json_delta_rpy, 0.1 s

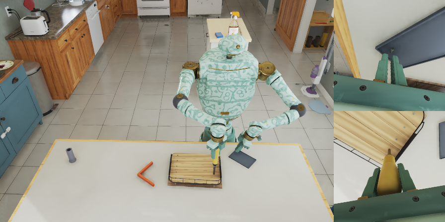R 586 -95 201, 1 1 -100, -71 70 0, 34. L 372 71 30, 0 -42 -91, 100 0 0, 8. Base. Camera 1642 -248 1305, -79 -8 -60, -7 100 -4

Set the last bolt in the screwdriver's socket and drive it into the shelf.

{"right": {"grip": 0.00}, "left": {"position": {"x": 0.9, "y": -0.5, "z": -2.8}, "grip": 0.08}}
